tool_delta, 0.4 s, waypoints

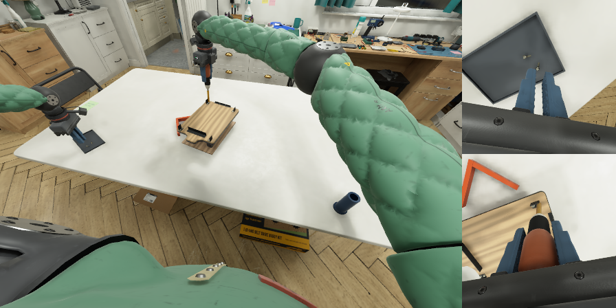R -115 379 807, -4 100 2, 55 0 84, 34. L -692 550 552, 0 100 -1, 15 -1 -99, 11. Camera 604, 0 76 65, 100 -1 0

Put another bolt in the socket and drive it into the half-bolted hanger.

R501501504500500501466 L500500500
